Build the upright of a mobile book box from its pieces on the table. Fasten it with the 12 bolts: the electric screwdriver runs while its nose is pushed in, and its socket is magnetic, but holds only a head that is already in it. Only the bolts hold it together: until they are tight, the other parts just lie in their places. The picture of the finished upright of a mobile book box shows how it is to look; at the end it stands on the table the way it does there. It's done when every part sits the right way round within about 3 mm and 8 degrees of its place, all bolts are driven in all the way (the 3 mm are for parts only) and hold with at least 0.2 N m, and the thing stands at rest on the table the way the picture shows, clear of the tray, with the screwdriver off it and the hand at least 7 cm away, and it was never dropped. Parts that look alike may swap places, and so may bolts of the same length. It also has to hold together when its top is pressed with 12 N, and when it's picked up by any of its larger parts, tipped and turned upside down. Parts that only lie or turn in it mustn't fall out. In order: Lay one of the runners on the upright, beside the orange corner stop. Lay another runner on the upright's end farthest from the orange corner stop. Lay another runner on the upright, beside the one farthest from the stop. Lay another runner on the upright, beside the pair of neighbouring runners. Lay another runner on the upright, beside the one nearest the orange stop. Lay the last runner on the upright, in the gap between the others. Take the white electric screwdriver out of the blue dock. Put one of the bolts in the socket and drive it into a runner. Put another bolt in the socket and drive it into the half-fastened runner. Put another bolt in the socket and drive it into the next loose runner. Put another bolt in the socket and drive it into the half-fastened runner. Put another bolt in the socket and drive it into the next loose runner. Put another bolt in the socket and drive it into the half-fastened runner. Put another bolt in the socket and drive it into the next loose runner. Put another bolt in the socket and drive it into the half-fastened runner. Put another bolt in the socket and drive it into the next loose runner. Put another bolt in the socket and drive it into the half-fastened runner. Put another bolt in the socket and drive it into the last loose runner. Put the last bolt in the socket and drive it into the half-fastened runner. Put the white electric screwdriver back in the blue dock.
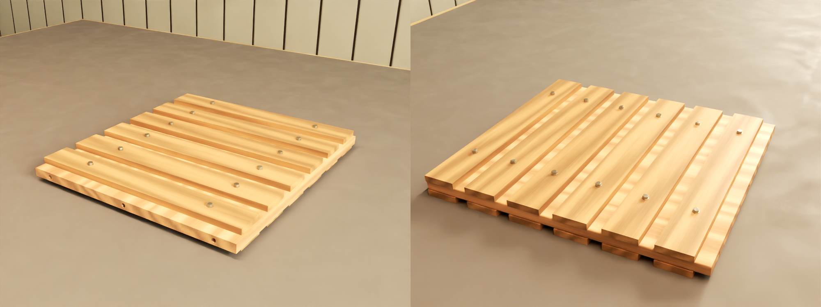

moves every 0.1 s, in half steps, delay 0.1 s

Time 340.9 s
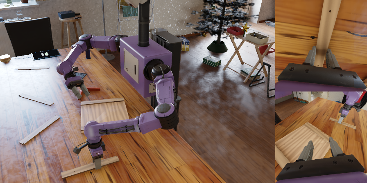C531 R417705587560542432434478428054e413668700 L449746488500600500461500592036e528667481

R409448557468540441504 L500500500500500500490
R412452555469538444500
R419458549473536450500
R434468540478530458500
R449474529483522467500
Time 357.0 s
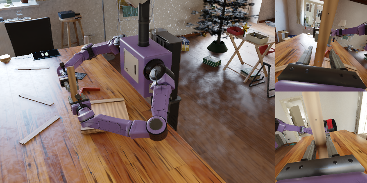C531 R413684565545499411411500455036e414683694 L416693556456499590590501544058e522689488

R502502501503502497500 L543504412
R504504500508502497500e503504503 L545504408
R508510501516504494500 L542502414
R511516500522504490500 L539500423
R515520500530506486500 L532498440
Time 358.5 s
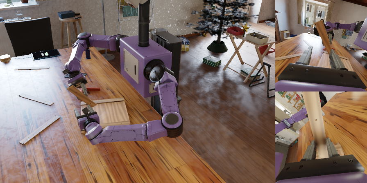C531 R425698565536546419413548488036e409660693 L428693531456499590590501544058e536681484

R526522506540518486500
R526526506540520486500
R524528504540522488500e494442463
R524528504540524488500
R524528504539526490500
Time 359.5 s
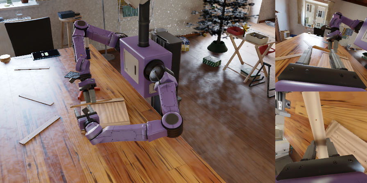C531 R436710567523580445429552547036e408635674 L428693531456499590590501544058e536681484

R523528507536530498500
R523526507533532499500
R523526507533532499500
R523526507532534500500
R523526507532534502500
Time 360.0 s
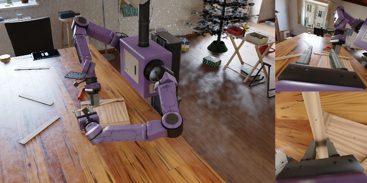C531 R441716568513592463445537574036e411626659 L428693531456499590590501544058e536681484

R523524507531534504500
R521522507531534504500
R523522507529534503500
R525524508529532503500
R524532510526530504500
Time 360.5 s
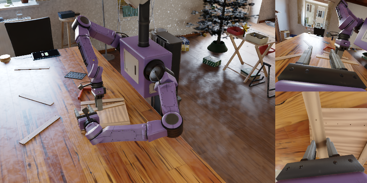C531 R446722570503599485468515594036e416622644 L428693531456499590590501544058e536681484

R520540508524526504500
R515548506520522504500
R511552505514516502500
R507556503508510501500
R506556502504506500500
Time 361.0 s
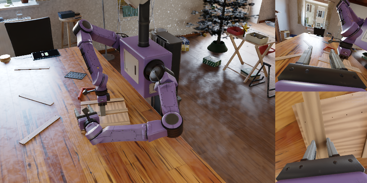C531 R449733571500600498481502598036e420626632 L428693531456499590590501544058e536681484

R502550501
R499540502
R499526502
hold
hold
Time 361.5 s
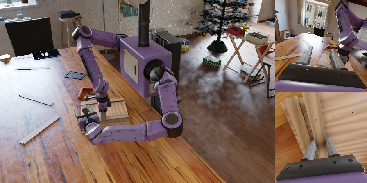C531 R449740571500600498482502598036e419630629 L428693531456499590590501544058e536681484

hold
hold
hold
hold
hold
hold
R500500500
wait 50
R500502500501500503500
R500506500
R501508498500500504500
R501510498498500504500
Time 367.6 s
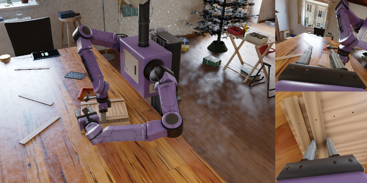C531 R449741571498600499482501598036e420630627 L428693531456499590590501544058e536681484

R501510498
R498508499
R500508500
R499506502
R500506500
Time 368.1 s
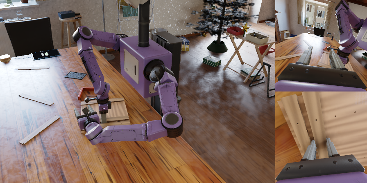C531 R449743571497600498482501598036e420631626 L428693531456499590590501544058e536681484

R500506500
R500500500
hold
hold
hold
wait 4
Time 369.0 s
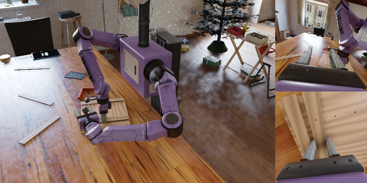C531 R449743571497600498482501598036e420631626 L428693531456499590590501544058e536681484

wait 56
R500500500500500500515
R500500500500500500506
hold
hold
hold
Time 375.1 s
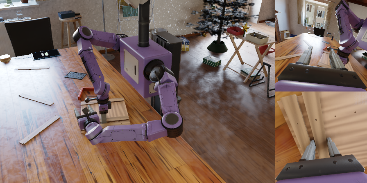C531 R449743571497600498482501598042e420631626 L428693531456499590590501544058e536681484

hold
hold
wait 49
R500490500
R500476500
R500452500
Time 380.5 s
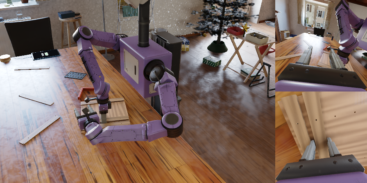C531 R449741571497600498482502598042e420630627 L428693531456498590590501544058e536681484

R500432500
R500418500
R501414498
R501424498
R500442500
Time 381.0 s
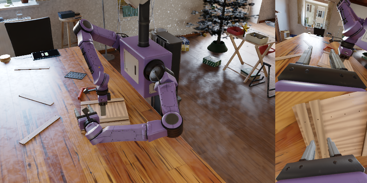C531 R449725571497600498482502598042e421622634 L428693531456498590590501544058e536681484

R499466502
R500484500
hold
hold
hold
hold
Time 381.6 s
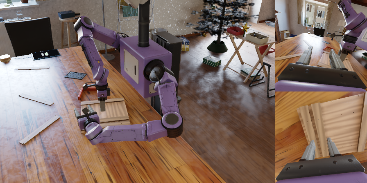C531 R449720571497600498482501598042e421620636 L428693531456499590590501544058e536681484

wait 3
B499500503
R504500495500498500500 L508500492500498500500 B497500515
R513500484499494502500 L522500479500494500500 B493500533
R525498471499488502500 L541498463500488500500 B490500550
R535498463499484502500 L556498454500484500500 B488499561
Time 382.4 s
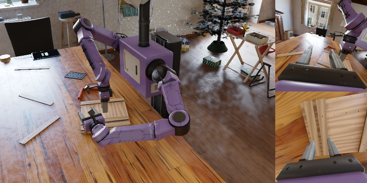C531 R456720564497600497471502596042e423621627 L440693523446499584584500554058e553678487

R534498466500484500500 L556498458500484500500 B486499568
R525500476500488500500 L544500473500488500500 B486499568
B487499562
R499500502500500500500 L499500502500500500500 B489499551
R485500511500506500500e495492511 L474500511500506500500 B492500536
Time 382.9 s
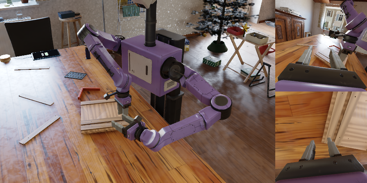C531 R482720551498600497443501582042e432622604 L479693507423499564564501577058e595670505

R471500518500510500500 L453500519500512500500 B496500518
R460500524498514499500 L437500526500516500500
R458502524501514498500 L435500527500516500500
R467502521501512498500 L450500522500512500500
R484500513500508500500 L472500514
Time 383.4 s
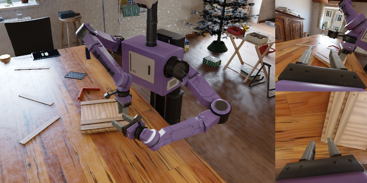C531 R477720555498600497448502585042e429620607 L472693511428498569569501572058e589680504

R495498507 L491498507
L497500503
L497500501
hold
hold
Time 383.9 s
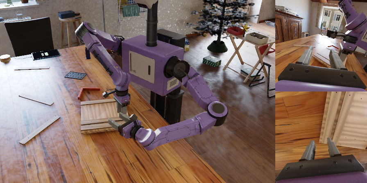C531 R477720556498600497450502586042e429620608 L470693512428498570570501572058e588681504

hold
hold
hold
hold
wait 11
R493500501500500500504
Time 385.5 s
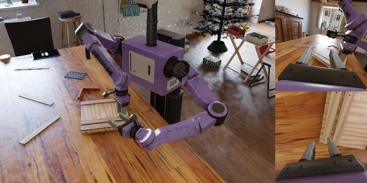C531 R477720556498600497450502586042e429620608 L471693512428498570570501572058e588681504

R480498500500498500500
R457500499500494500500
R434502498500492500500
R409506499500488500500
R392504500500486500500
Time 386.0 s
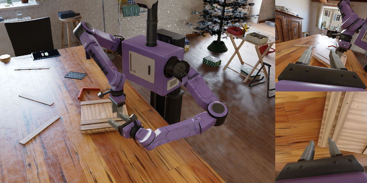C531 R464721556498600497445502583046e424621613 L471693512428498570570501572058e588681504

R381504500500484500505
R380506502500484500500
R378508501502484501500
R378506501502484501500
R376502502502484501500
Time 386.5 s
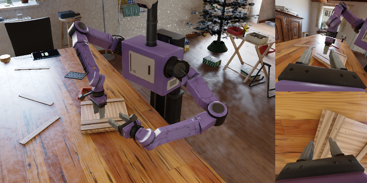C531 R440722556499600497436502577051e414624624 L471693512428498570570501572058e588681504

R376498507500484500500
R375498509500484500503
R378502508500484500500
R377506503502484501500
R376508501502484501500
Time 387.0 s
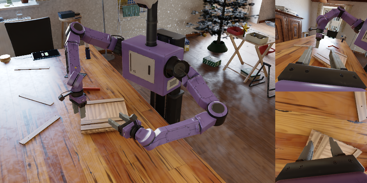C531 R413722557500600497427502568054e408628632 L470693512428498570570501572058e588681504

R377508499502484501503
R382508497500484500500
R385506495500484500500
R383504495499484502500
R379502495499484502504
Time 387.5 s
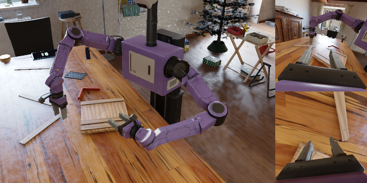C531 R384724557501600498418501558061e405635632 L470693512428498570570501572058e588681504

R378504497500484500500
R383504499500484500500
R393506501500486500500
R419510501499490502500
R448520500499494502500
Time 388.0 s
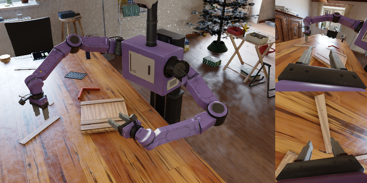C531 R363725557502600499413502550061e405645625 L470693512428498570570501572058e588681504

R477522499499496502504
R492516499
hold
R498500499499500502497
hold
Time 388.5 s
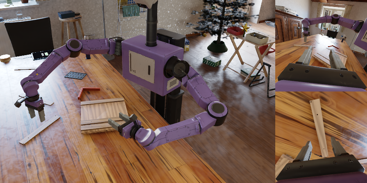C531 R360728557501600499412502548062e405648623 L470693512428498570570501572058e588681504

hold
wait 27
R504504502
R508516508
R515532517500500500496
R518550529
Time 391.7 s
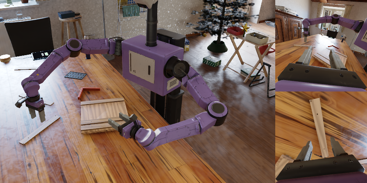C531 R361730558501600498412501548058e404648624 L471693512428498570570501572058e588681504

R520560534503502499500
R519560532
R514552523502502501495
R509544515500500500500
R503538508
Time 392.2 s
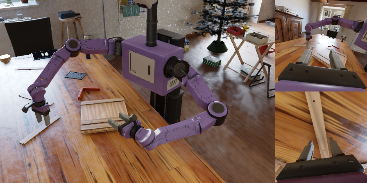C531 R364742564501600500413501549053e402651629 L470693512428498570570501572058e588681504

R500534504
R499528502
hold
R500506500500500500503
hold
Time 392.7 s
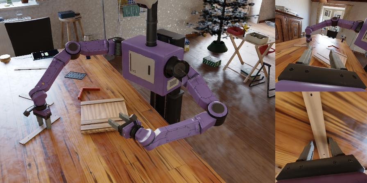C531 R364747564501600499413501549053e402654628 L470693512428498570570501572058e588681504

R500500500500500500494
hold
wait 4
R500498500500500500460
R500498500500500500460e502494496
R500500500500500500460
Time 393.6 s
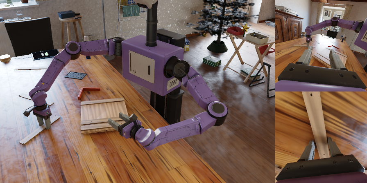C531 R364747564501600500413501549047e402654628 L470693512428498570570501572058e588681504

hold
hold
hold
R500500500500500500490
R500500500500500500490
R500500500500500500490
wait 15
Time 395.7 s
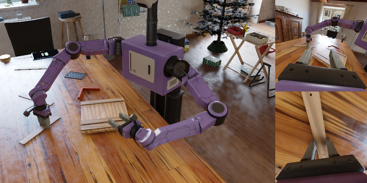C531 R364747564501600500413501549036e402654628 L471693512428498570570501572058e588681504

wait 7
R500496500
R500486500
R500472500
R499452502
R500436500
R503418499498500499500
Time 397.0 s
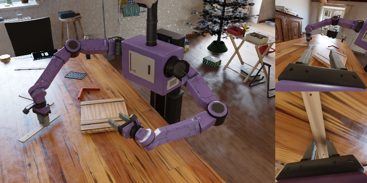C531 R364740564501600499413501549036e402649629 L470693512428498570570501572058e588681504

R511410494494496500500
R522406488486492498500
R536416482478486495500
R550432478470482494500
R559450477466478494500
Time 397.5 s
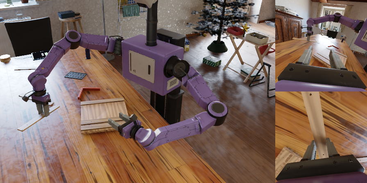C531 R371721561503599485409509540036e402640639 L471693512428498570570501572058e588681504

R563464474462476493500
R565474473460476492500
R565478475460476492500
R566480478459476494500
R568478478459476494500
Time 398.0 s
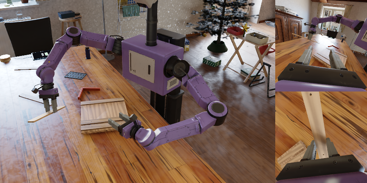C531 R383716556512591461404521521036e400641654 L470693512428498570570501572058e588681504

R570478477459476494500
R568476476459476494500
R568476476459476494500
R569476475460476492500
R571476475460476492500
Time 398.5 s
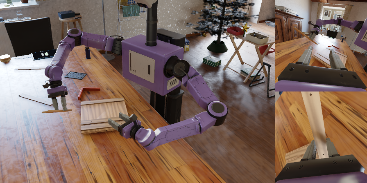C531 R399711551524575439404527495036e399648664 L470693512428498570570501572058e588681504

R568476476462476493500
R568474478459476494500
R565474479459476494500
R564474481459476494500
R567476480459476494500
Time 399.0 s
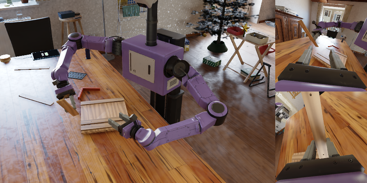C531 R413705546540553425408526470036e399656668 L471693512428498570570501572058e588681504

R569478481459476494500 L497498503
R570478482459476494500 L490490509
R570476484462476493500 L481478520
R569474485462476493500 L467462532
R569476485459476494500e507572483 L454454542
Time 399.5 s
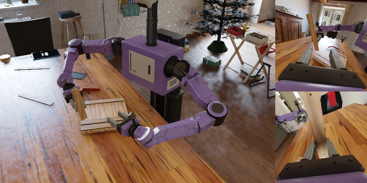C531 R428700541556529422417518447036e400667667 L468690515428498570570501572058e586681503

R568476487459476494500e510582480 L448458546
R564478488462476493500 L450466548
R555476488466480494500e517572475 L452476543
R548478488472482495500 L457484541
R538484492477488497500e517552481 L466492536
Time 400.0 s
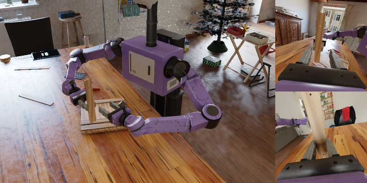C531 R442695539569505428428504431036e402683662 L457683524428499570570501572058e579683501

R525490497484492498500 L474498530
L486500518
R506498500496498498500
L499498502
hold
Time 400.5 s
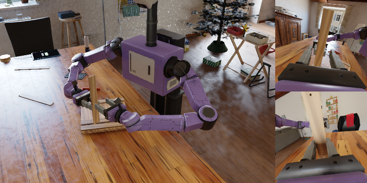C531 R445694538572499431431500428036e404687660 L453683528428498570570501572058e576685501

hold
hold
L500500500
R500498500
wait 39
L496500505500500500503
L487502516
L476504527500502500495
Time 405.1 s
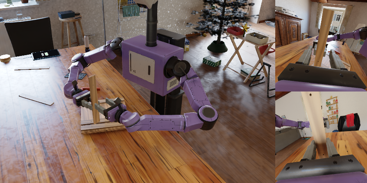C531 R445694538572499431431500428036e404687660 L453683529428498570570501572061e575685501

L468506536
L467506538
L472504532
L477502525498500499497
L480500522
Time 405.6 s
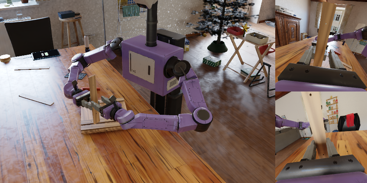C531 R445694538572499431431500428036e404687660 L447684536429498570570501571051e569687500

L484500517
L491500511
hold
hold
L500498500500500500497
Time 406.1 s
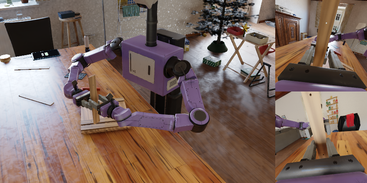C531 R445694538572499431431500428036e404687660 L444684539429499570570501571051e567688500

hold
L500500500500500500497
hold
L502500501500500500460
L500498500500500500460
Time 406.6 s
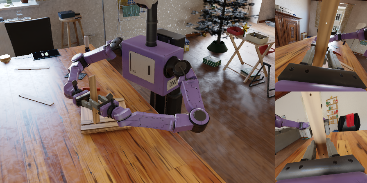C531 R445694538572499431431500428036e404687660 L444684538429499570570501571036e567688500

L501500503500500500490
L501500503500500500490
L501500503500500500490
R498500499
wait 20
R498500499502500501522
hold
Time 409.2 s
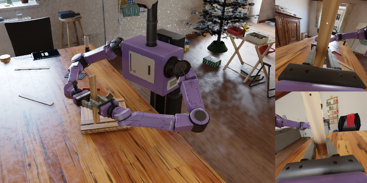C531 R445694538572499431431500428043e404687660 L444684539429499570570501571036e567688500

hold
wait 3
R499500502
R489500511
R478498521
R460498540
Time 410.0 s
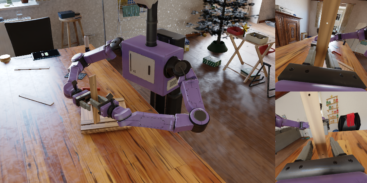C531 R444694539572500431431500428058e404687662 L444684539429499570570501571036e567688500

R445496555
R430498568
R420498577
R413500583 L500502504496502500500
R413502585 L499506508488502502500
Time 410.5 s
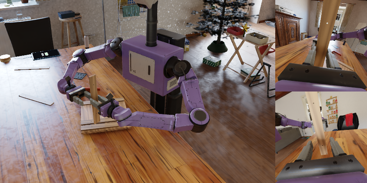C531 R431693552572500431431500428058e405681674 L444684539429499570570501571036e567688500

R413502585 L498512514479504504500
R413504583 L500516520472506506500
R412504582 L501520524465508505500
R412502581 L502522527458510506500
R418498577 L501526529456510508500
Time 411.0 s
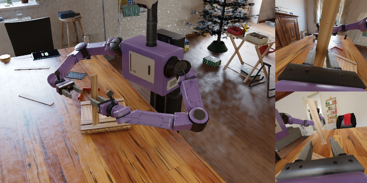C531 R411694571572500431431500428058e407675684 L444687542431510572573516567036e565685499

R428496568 L503528529454512507500
R447496554 L503528529454510507500
R465498537 L504526528454510507500
R481500520 L504526528454512507500
L503524529454514507500
